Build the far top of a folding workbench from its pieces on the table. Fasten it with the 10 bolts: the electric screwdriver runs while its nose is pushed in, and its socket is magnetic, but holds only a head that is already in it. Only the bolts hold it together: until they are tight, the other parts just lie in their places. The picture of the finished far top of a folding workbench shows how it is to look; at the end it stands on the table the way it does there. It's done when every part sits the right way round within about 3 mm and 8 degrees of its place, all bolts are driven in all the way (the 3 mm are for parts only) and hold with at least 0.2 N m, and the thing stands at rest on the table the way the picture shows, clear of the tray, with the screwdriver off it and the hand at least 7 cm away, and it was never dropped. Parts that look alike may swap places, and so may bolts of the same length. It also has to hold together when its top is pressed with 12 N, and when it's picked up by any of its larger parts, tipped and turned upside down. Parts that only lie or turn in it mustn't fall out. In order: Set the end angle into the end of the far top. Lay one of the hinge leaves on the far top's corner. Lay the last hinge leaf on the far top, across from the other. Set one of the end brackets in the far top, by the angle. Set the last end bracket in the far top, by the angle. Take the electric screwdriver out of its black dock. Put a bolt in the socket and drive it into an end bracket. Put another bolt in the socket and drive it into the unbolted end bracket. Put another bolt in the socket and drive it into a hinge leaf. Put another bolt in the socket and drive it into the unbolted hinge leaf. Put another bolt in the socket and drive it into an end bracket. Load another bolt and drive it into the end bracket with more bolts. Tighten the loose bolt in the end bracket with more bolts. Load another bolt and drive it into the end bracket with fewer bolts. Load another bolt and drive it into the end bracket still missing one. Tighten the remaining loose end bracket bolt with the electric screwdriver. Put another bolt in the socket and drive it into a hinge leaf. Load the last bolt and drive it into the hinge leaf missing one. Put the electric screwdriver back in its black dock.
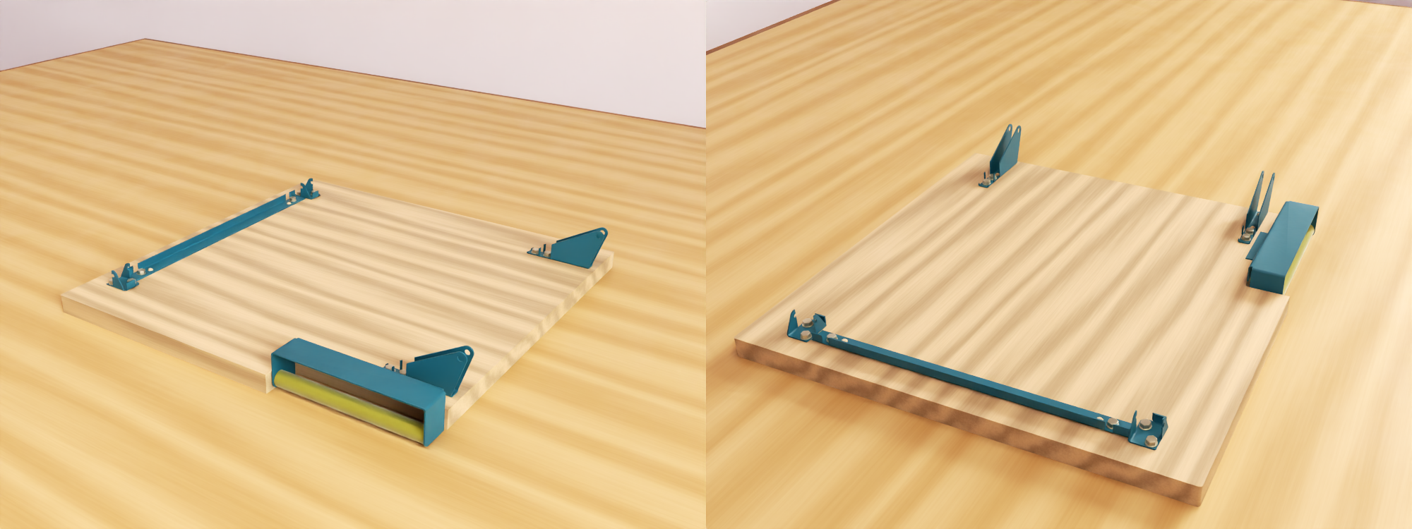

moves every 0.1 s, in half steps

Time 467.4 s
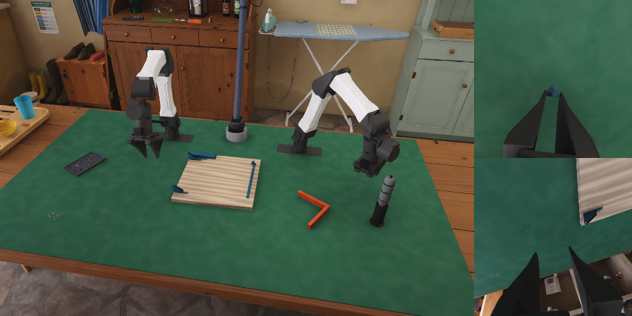C535 R421693526503588452596484477047 L629710525517598511574495432020

R600472431481504478500 L383472450461434519500
R602474435483502477500 L377472451466434524500
R606474442485502477495 L376474456472436529500
R607474448486500474500 L376474460478438531500
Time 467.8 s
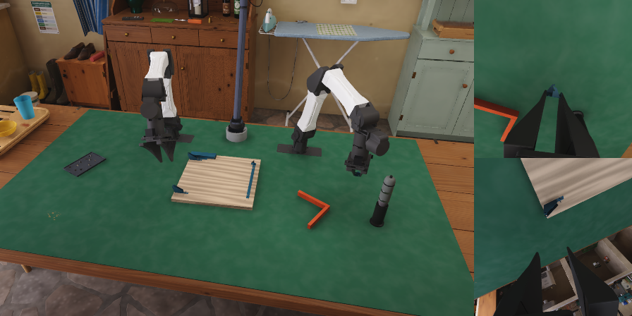C535 R439688515513581443593469478042 L608706517503600493594495467020

R611474453486500474497 L375474464485440536500
R614474459488498474500 L374476466492440539500
R617474464490498474497 L372480467498442539500
R618474470494498473500 L372478469505442542500
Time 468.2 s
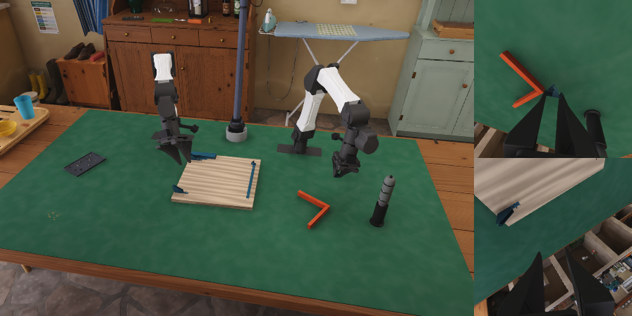C535 R458684507525574438587454481036 L587703511484598485599516503020

R618474476494498473497 L373476471509444543500
R619474482496496472500 L373474473518444543500
R620474488496496472497 L372476477524444544500
R621474494498496472500 L372476477533444546500
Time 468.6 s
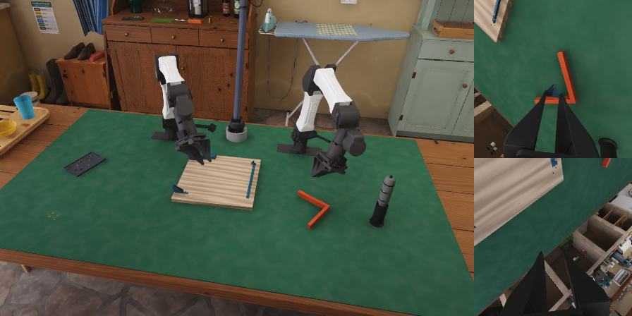C535 R477680504538567436578440483030 L565699506465592484585538536020

R621474500499494469497 L373474479539444547500
R620476506502494471500 L373474479547444545500
R615476510502494473500 L371476483555446543500
R595480512501494477500 L376476484560448540500
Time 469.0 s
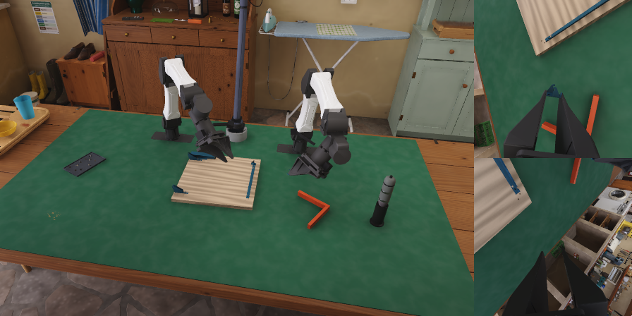C535 R497676505550560437568428485027 L544695503445583492555543571020

R570486513502496483500 L382474485566450539500
R543490509502498489500 L388474486571452536500
R523494503501498494503 L395474488574454531500
L402474491575458526500
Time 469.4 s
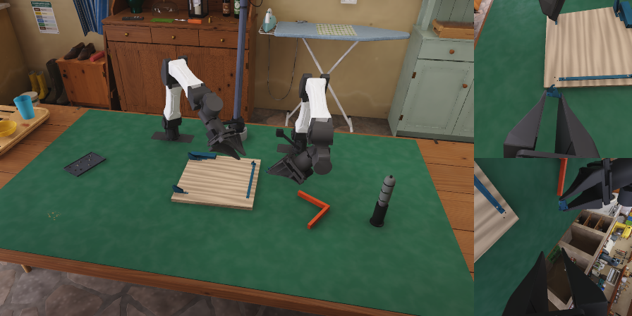C535 R505674506555557439562423485030 L524691501429570505523516596020

R511498502500498498496 L411476495575464523500
L428480497564472519500
L447486499548480512500
L469490499528488508500
